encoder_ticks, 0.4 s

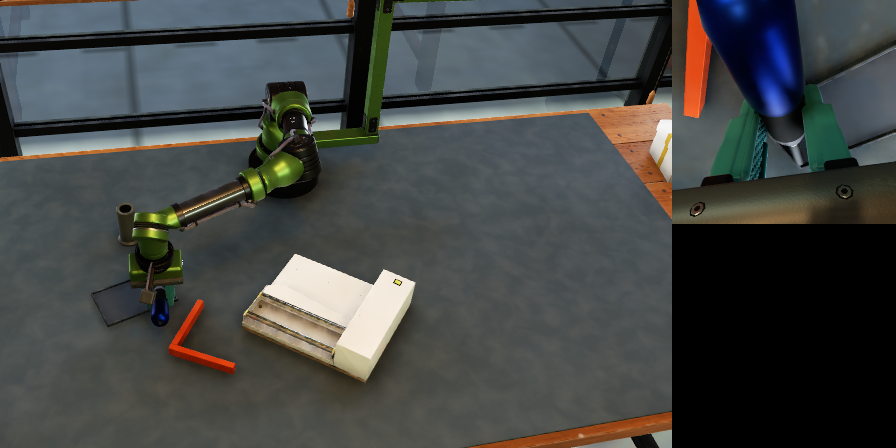R joints 1 75 -77 74 32 103 78, 388 -319 45, -14 0 -99, -3 -100 0, 29. Camera 1477 -307 1243, -70 21 -68, 23 97 7
2061,2898,1166,2893,2414,3218,2939,29

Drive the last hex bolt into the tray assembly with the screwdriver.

2060,2893,1167,2915,2421,3207,2930,0
